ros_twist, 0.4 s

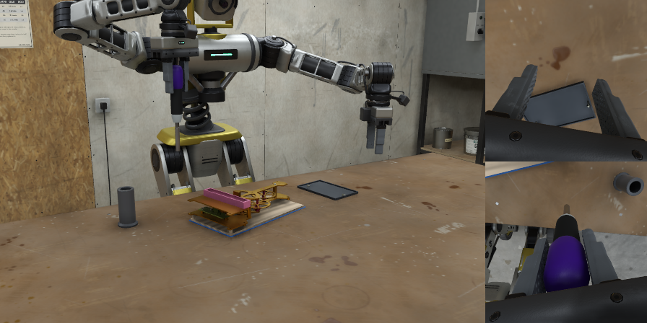R 404 -269 315, 0 0 -100, 30 -95 0, 35. L 516 283 123, -1 -2 -100, 92 -40 0, 60. Base. Camera 1556 -727 450, -85 47 -25, 49 87 -1

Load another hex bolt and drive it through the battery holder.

right_twist: {linear: {x: -0.026, y: -0.037, z: 0.000}, angular: {x: 0.00, y: -0.01, z: -0.10}}
right_gripper: {position: 0.000}
left_twist: {linear: {x: 0.026, y: -0.049, z: 0.000}, angular: {x: 0.00, y: 0.00, z: -0.10}}
left_gripper: {position: 0.060}
cmd_vel: {linear: {x: 0.000, y: 0.000}, angular: {z: -0.005}}
